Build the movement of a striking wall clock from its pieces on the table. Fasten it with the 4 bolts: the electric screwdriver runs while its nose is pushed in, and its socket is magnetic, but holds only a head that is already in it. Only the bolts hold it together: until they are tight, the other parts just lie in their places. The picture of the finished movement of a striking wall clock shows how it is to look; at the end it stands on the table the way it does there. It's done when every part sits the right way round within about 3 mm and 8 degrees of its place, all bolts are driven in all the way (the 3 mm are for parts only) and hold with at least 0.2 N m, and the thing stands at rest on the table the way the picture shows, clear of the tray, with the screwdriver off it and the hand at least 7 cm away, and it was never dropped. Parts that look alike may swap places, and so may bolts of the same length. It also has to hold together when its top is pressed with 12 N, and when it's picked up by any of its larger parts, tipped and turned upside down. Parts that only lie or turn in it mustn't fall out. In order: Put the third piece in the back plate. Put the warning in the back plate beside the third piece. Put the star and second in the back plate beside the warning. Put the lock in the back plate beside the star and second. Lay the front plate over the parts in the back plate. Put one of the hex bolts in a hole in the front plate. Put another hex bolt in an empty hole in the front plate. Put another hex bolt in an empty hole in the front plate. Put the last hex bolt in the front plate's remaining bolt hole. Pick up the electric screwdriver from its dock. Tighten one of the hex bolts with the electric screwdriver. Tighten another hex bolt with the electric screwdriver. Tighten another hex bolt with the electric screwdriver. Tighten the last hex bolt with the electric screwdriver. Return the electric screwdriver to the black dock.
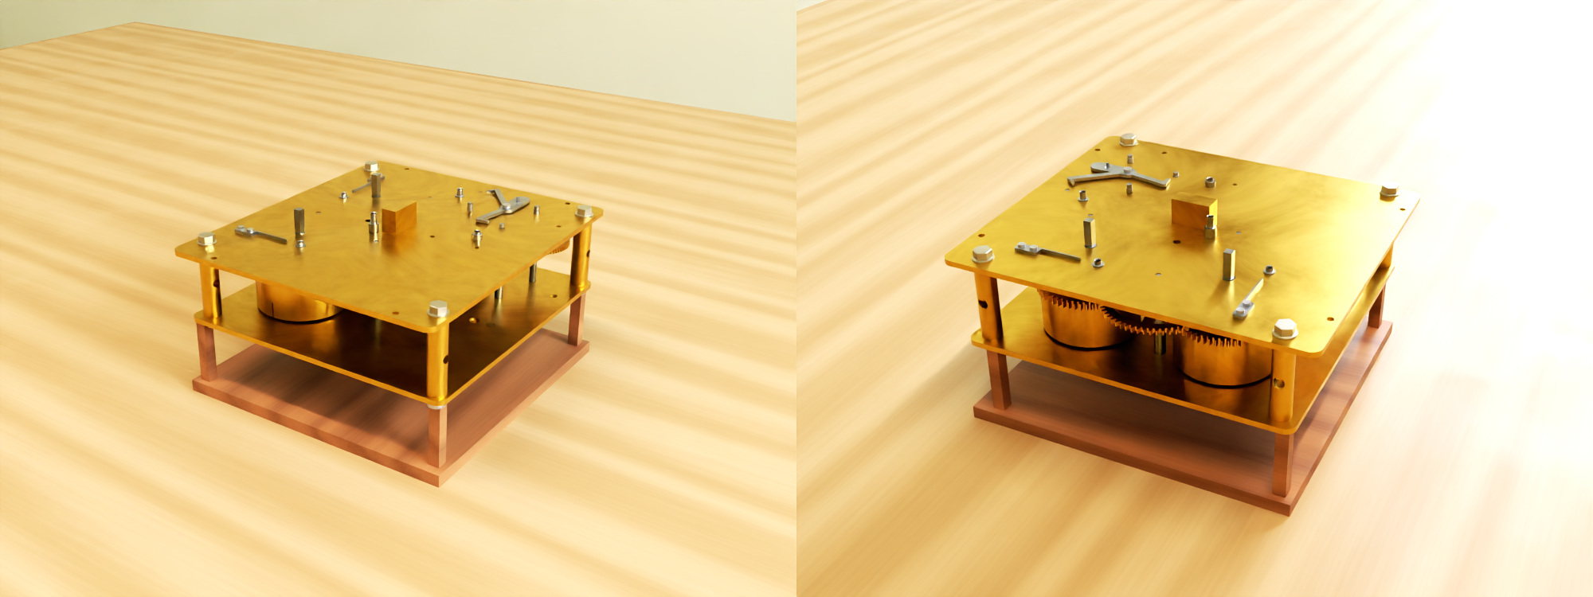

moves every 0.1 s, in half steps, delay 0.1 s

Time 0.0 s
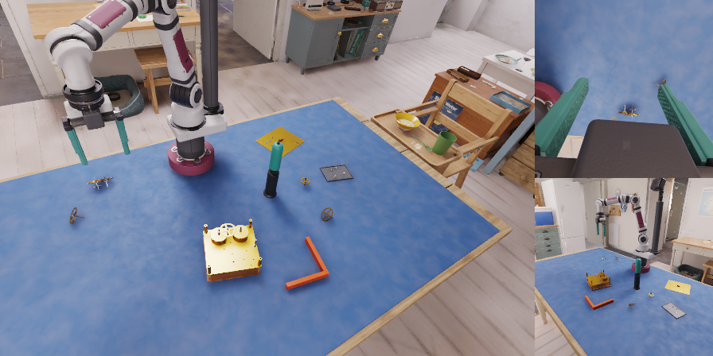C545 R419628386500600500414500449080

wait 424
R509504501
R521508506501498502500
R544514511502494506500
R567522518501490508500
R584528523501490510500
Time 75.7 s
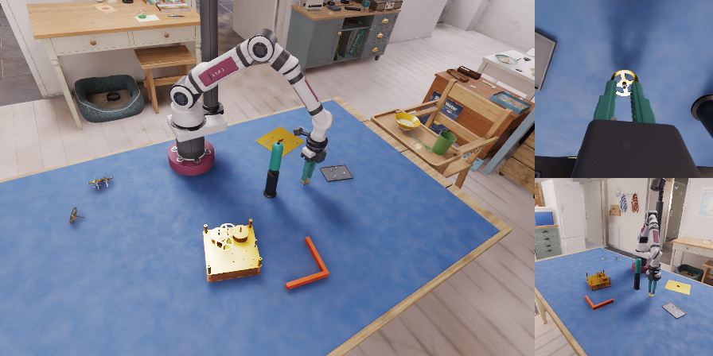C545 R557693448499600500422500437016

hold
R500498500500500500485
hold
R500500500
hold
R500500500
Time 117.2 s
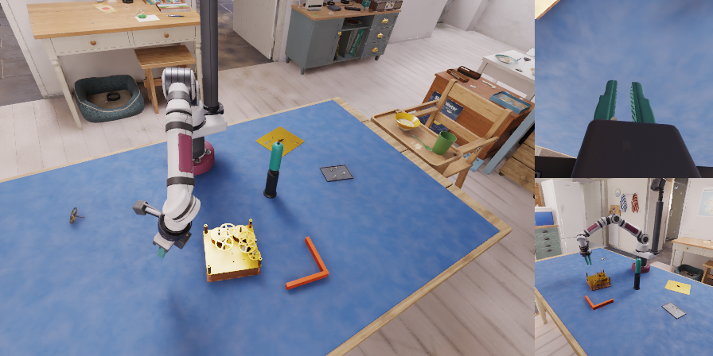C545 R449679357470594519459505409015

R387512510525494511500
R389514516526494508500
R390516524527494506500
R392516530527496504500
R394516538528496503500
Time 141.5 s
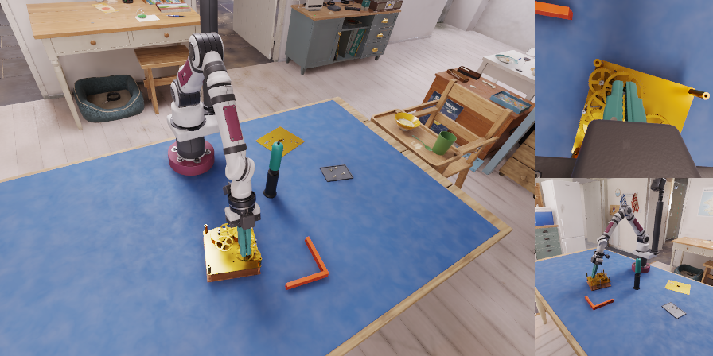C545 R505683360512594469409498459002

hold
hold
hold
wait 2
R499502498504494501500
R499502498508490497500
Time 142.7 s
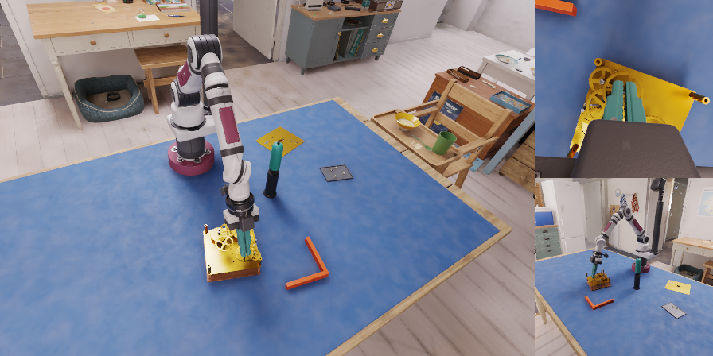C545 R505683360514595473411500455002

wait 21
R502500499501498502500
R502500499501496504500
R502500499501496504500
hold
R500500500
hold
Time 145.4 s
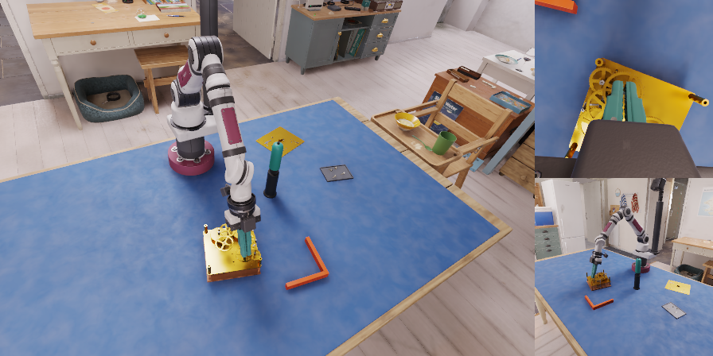C545 R505683360512596474412499453002

hold
hold
hold
hold
hold
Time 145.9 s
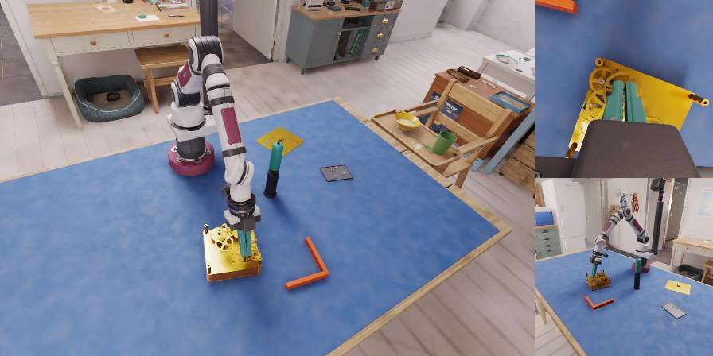C545 R505683360513596474412499453002

hold
hold
hold
hold
hold
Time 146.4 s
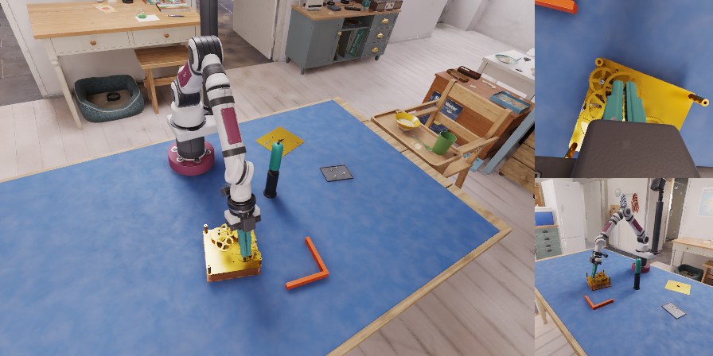C545 R505683360512596474412499453002

hold
hold
hold
hold
hold
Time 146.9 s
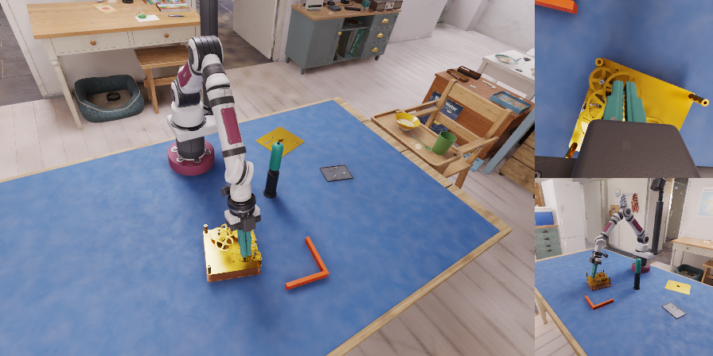C545 R505683360512596474412499453002

hold
hold
hold
hold
hold
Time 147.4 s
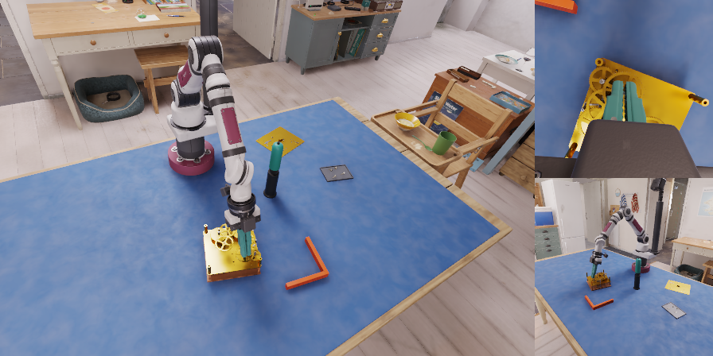C545 R505683360512596474412499453002

R500500500498502501500
R498500501496504499500
R499500503495506497500
R499500503495506497500
hold
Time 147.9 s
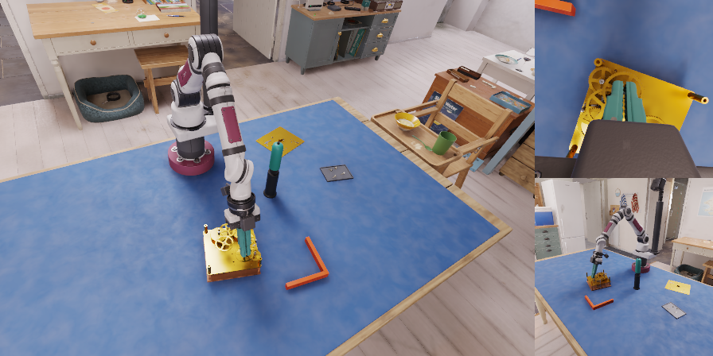C545 R505683360512595471411498455002

hold
hold
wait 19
R500500500502506499500
R499500498504518501500
R499500498506526500500
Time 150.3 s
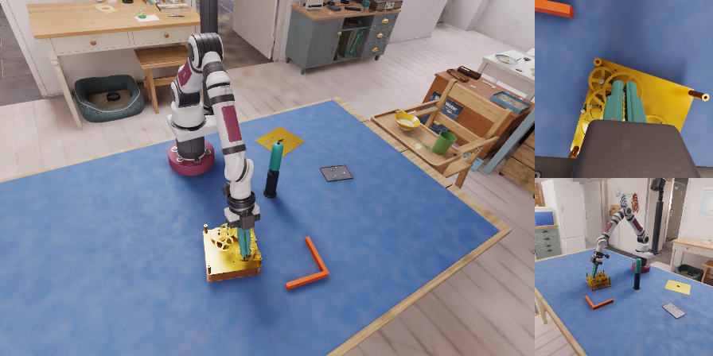C545 R505683360512595470409498458002

R499500498504520499500
R499502498502508499500
hold
hold
hold
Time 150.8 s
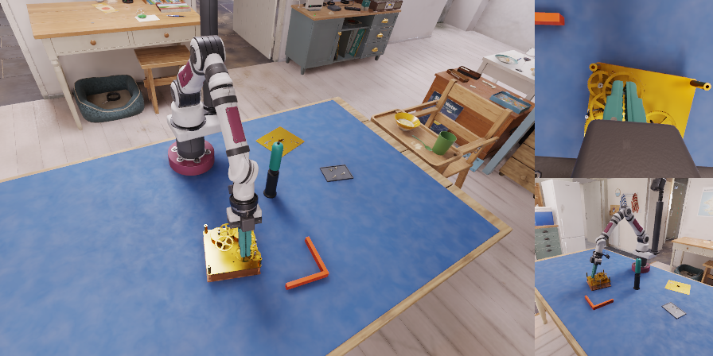C545 R505683360508596472404500471002

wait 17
R500500500498502501500
R499500503494506502500
R501500502494506502500
R501500502496502501500
hold
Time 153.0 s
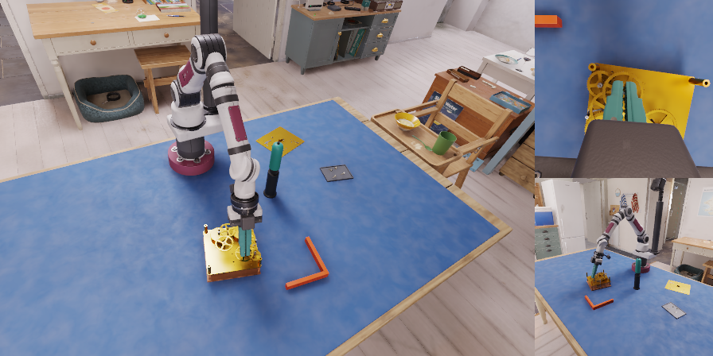C545 R504683360506595469404498474002

hold
hold
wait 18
R500500500500502500509
hold
R500500500500500500514
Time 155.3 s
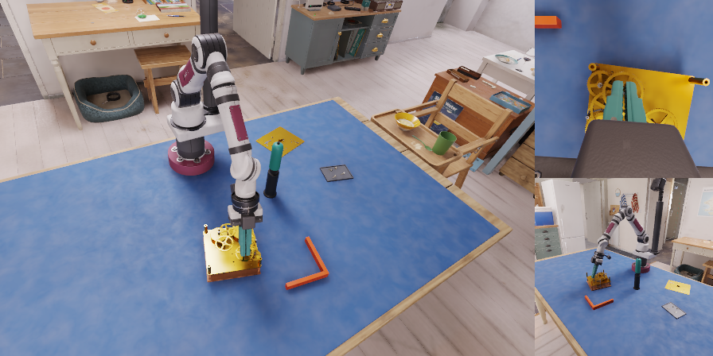C545 R504683360506595468403498474003

R500500500500500500506
R500500500500500500497
R500500500500500500497
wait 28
R500500500500500500497
hold
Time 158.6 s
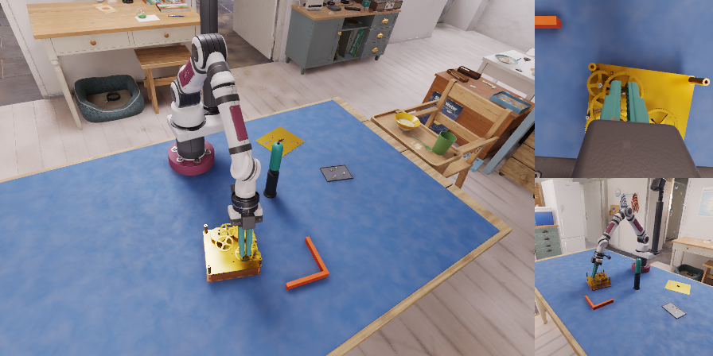C545 R504683360506595468403498474006

hold
hold
hold
hold
R500500500500500500509
hold
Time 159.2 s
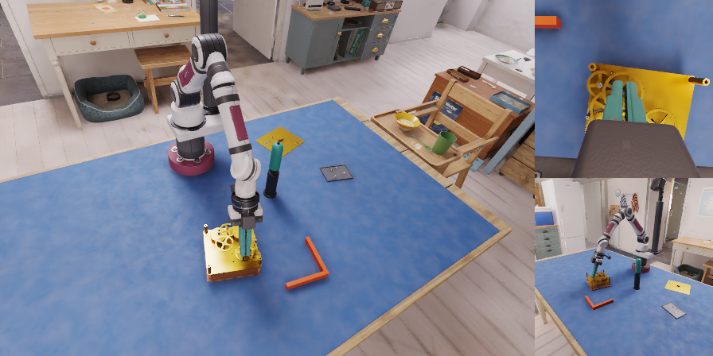C545 R504683360506595468403498474003

hold
hold
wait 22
R500500500502502499500
R499500498504514501500
R499502496508526499500
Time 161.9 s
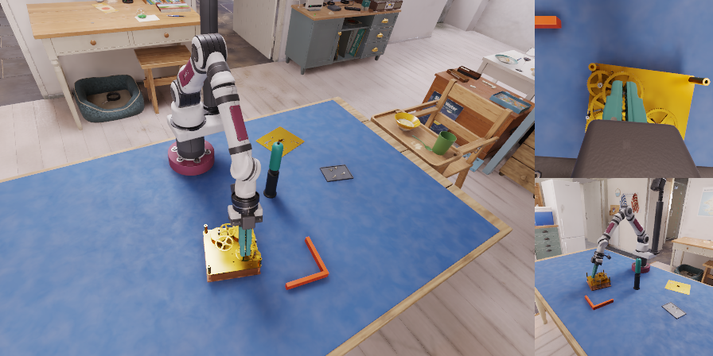C545 R504683360506595469403498475003

R499502498506524500500
R497500499502512499500
R499500498
hold
hold
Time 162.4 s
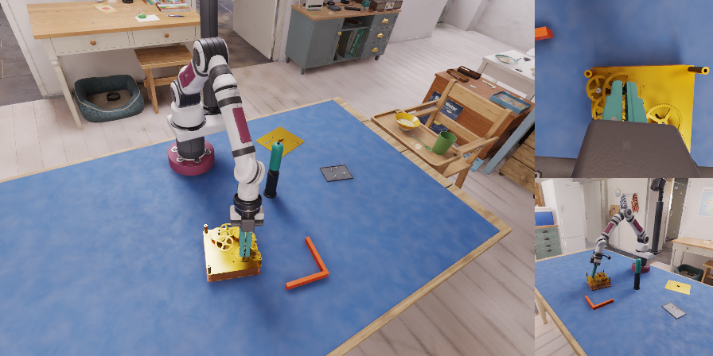C545 R504683360502596472401499490003

hold
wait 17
R500500500500502500500
R499500503496506501500
R499500503492510503500
R501500502492508503500
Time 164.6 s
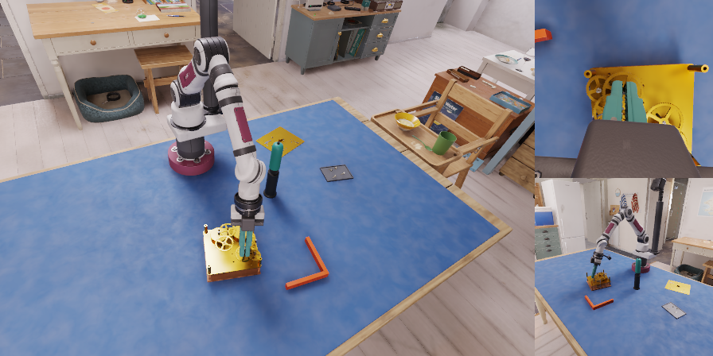C545 R504683360500595469400498494003

R501500502496504501500
hold
hold
hold
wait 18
R500500500500504500500
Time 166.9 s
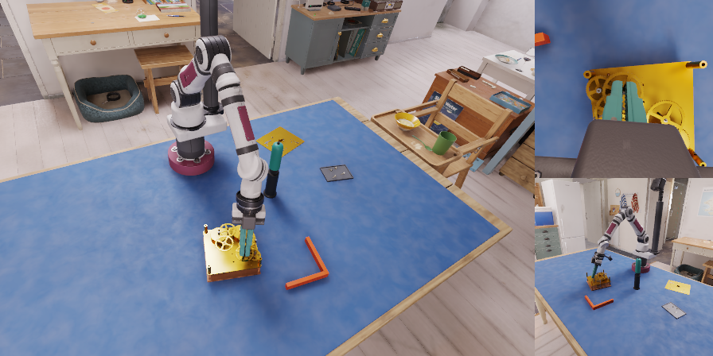C545 R504683360499595468400497496003

R499500498504514499500
R499502496508524499500
R497502499506524500500
hold
R500500500
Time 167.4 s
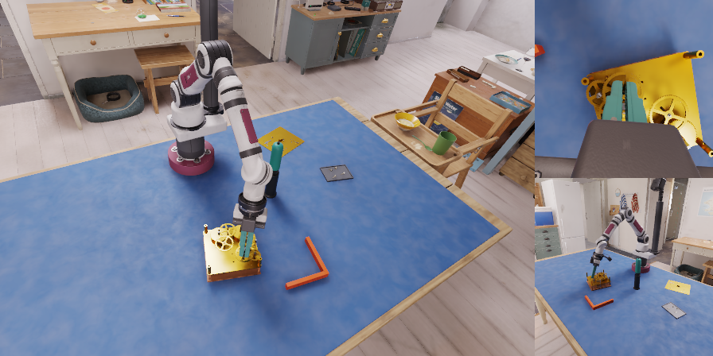C545 R504683360494596472401497511003

hold
hold
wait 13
R500500500499494498500
R501500502496480499500
R501500504494474500500
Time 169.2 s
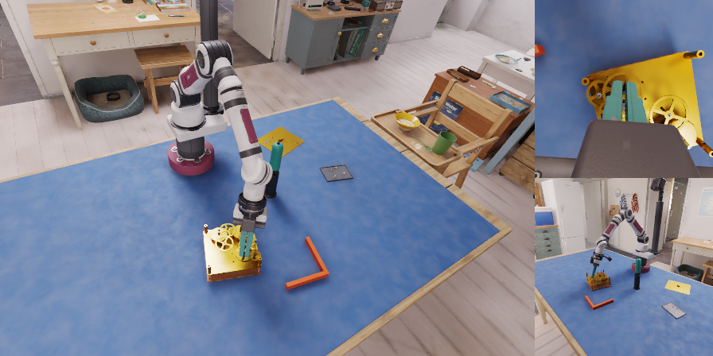C545 R504683360496596472400498509003

R503500501496480499500
R500500500498492501500
hold
hold
hold
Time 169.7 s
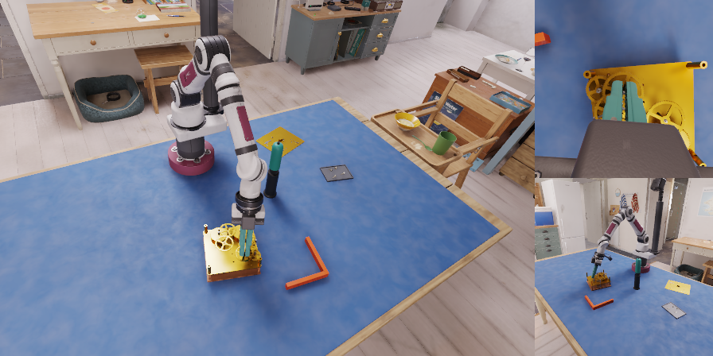C545 R504683360499595468400498495003

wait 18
R500500500500496500500
R503502501502484499500
R503502501502476499500
R500500500501478497500
R499500498501488497500
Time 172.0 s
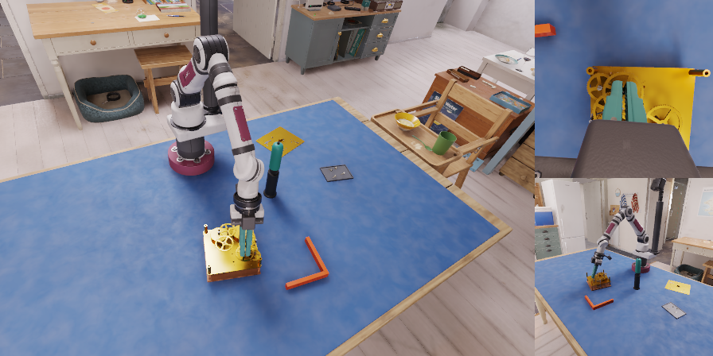C545 R504683360504595469401498483003

hold
R500500500
hold
hold
hold
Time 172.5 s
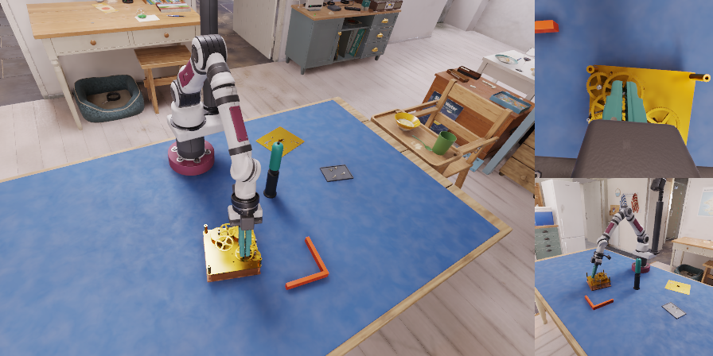C545 R504683360506595469402499480003

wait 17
R501500502500492500500
R503500501498480501500
R503500501498476501500
R500500500498482501500
R500500500500490500500
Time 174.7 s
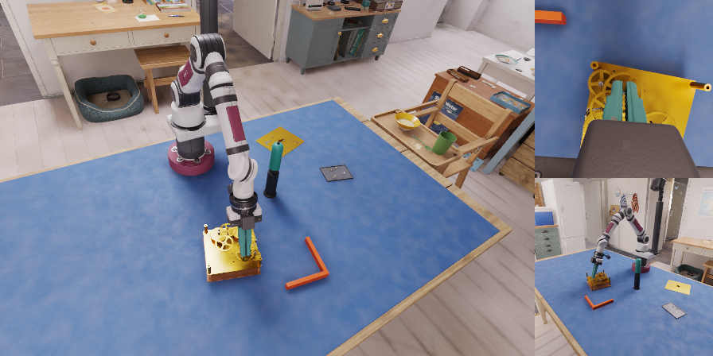C545 R505683360509595469406498467003

hold
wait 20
R500500500500500500514
R500500500500500500506
hold
hold
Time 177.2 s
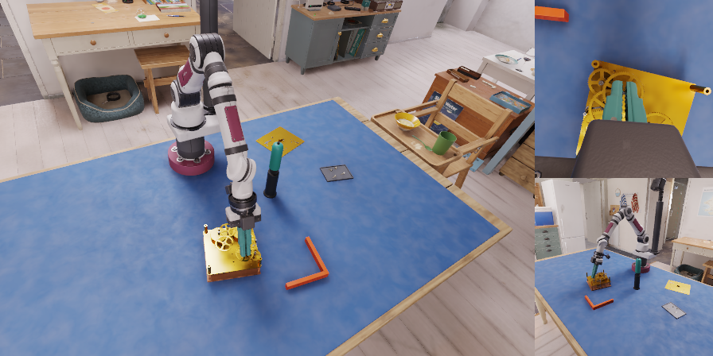C545 R505683360510595470407499464010

hold
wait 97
R500500500500500500503
R500498500
R500496500
R500486500
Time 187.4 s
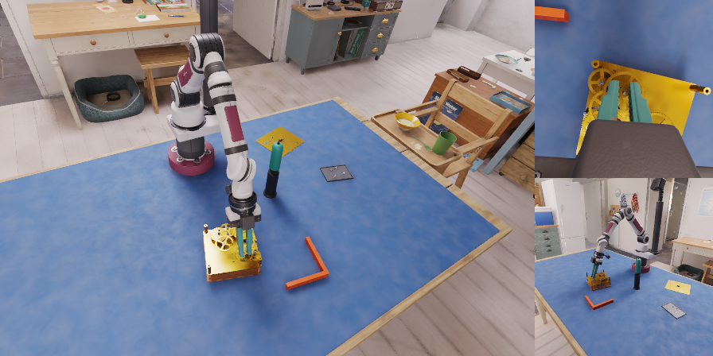C545 R505683360510595470407499464011

R500474500
R510464509500496500500
R524456521501490502500
R546454537503482503500
R567456554504474505500
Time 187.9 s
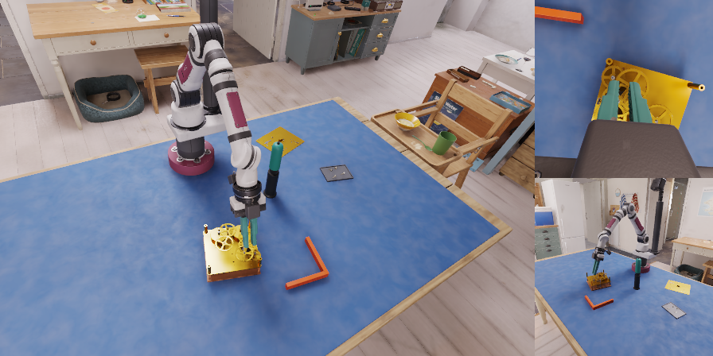C545 R510672365511595471410498457011

R577462567504470505500
R577466573504468505500
R572468577506466504500
R570470582505464503510
R567474587505464503500
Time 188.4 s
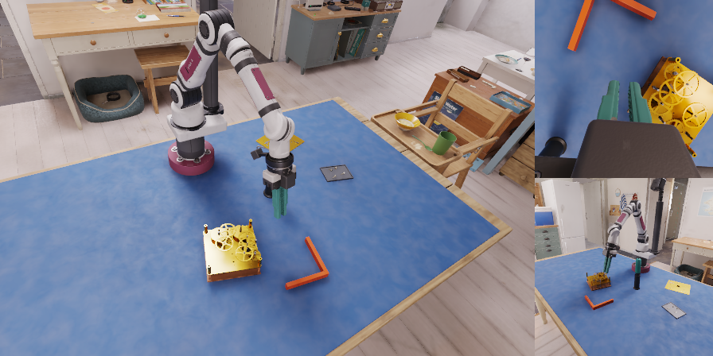C545 R531662385514596477427495432013

R563476593506464504500
R557482595506464506500
R552484599504464505500
R547488602504462505500
R542494606506462504500
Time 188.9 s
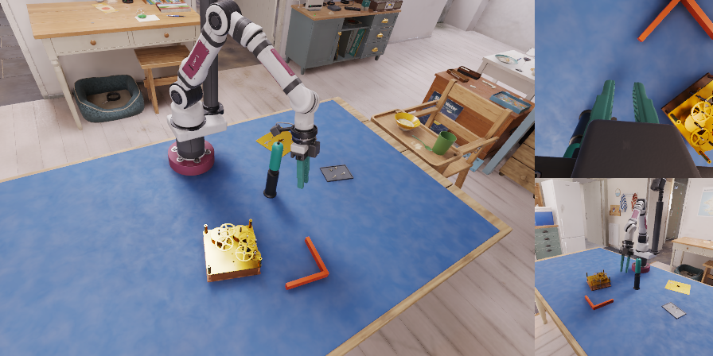C545 R546657411515598485454493411021

R536498608506462504500
R530502608504462505500
R524508610504462507500
R519512612504462507500
R512516612504460505500
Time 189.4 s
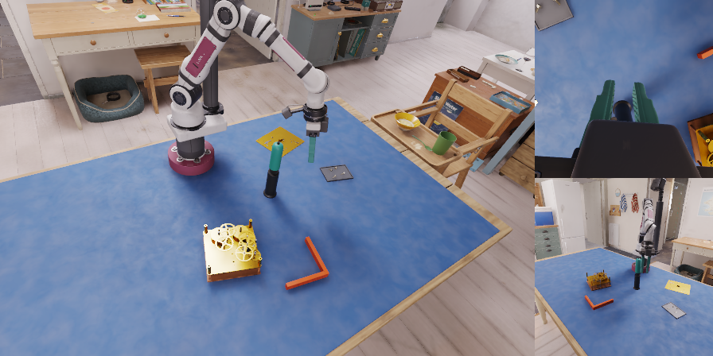C545 R554658441513599492488493401021

R505522610504460505500
R498526608504462505500
R493530610503462508500
R488534608503460508500
R480538604504462507500
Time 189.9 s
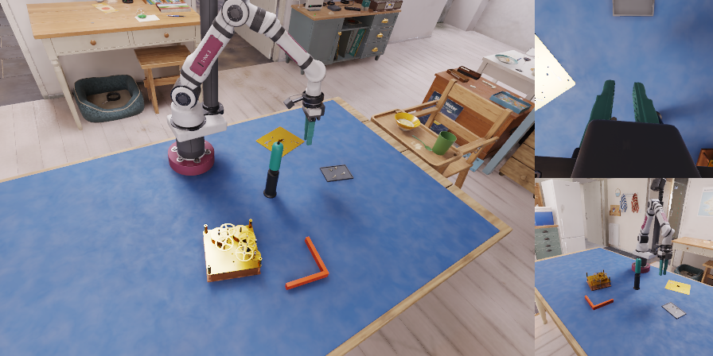C545 R554664468509599496521494402021

R475544601504462505500
R472548598502462506500
R466552594502464506500
R460554589502464506500
R455558585503464508500
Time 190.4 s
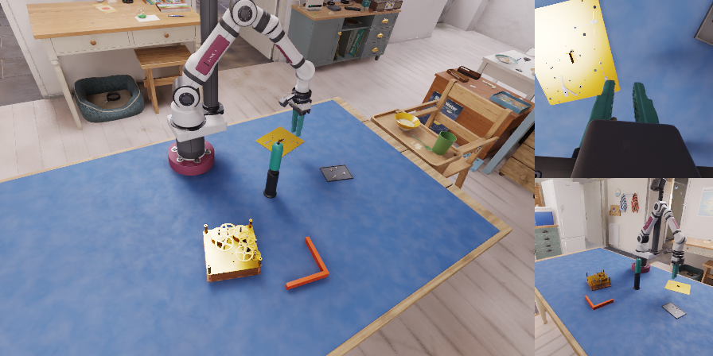C545 R547677494505600499554496416021

R453562581503464508500
R461562566501470504500
R472558543501482502500
R484548522503490501500
R494534508
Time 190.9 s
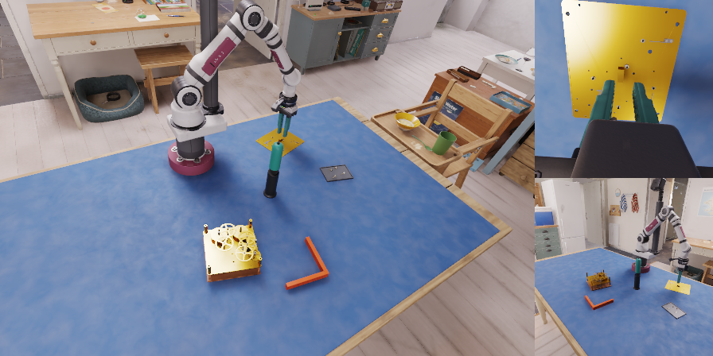C545 R537693511501600499573499432021

R499518503
hold
hold
R500500500
hold
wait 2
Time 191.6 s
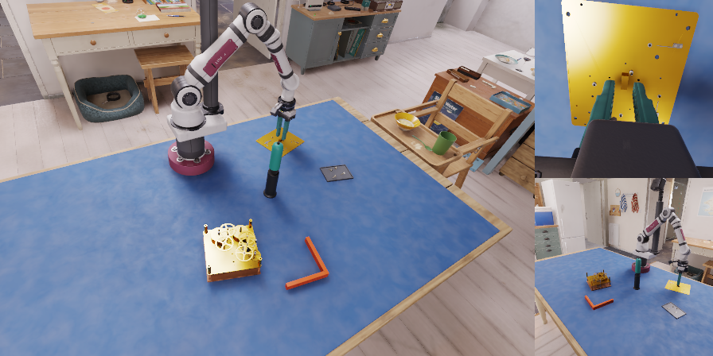C545 R537697512501600500574499433021

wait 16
R500504500
R499508498
R499514498
R500520500
R500518500
R500510500
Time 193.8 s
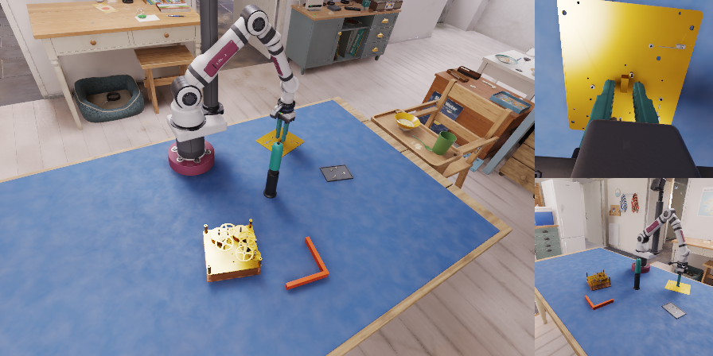C545 R537700511500600500574500433021

R502504499
hold
R500500500
R498500501500500500480
hold
R500500500
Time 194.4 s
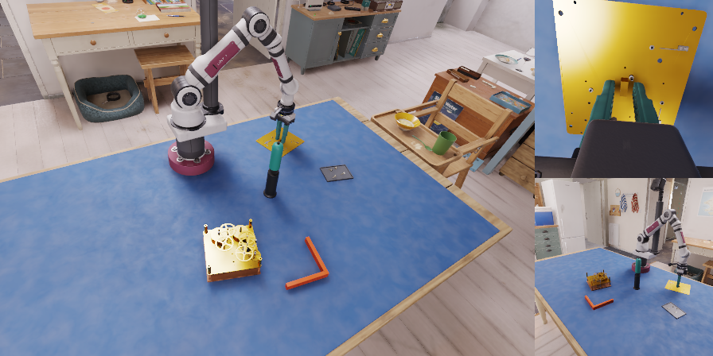C545 R537701511501600500574499433021

hold
hold
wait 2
R500494500
R500488500
R500476500
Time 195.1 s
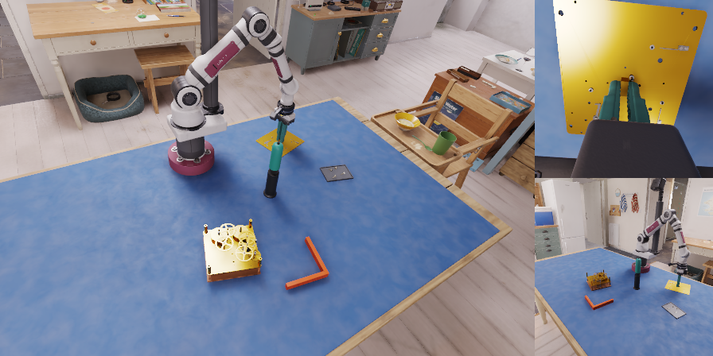C545 R537701511501600500574499433008

R502462499
R502464499
R503476501
R501488502
hold
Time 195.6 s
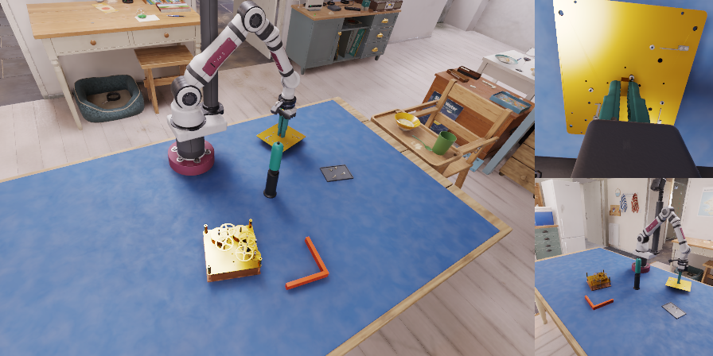C545 R537694511500600500574500433008

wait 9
R502496499
R510494492500508500500
R525490485500516500500
R547482470500530500500
R564476453500546500500
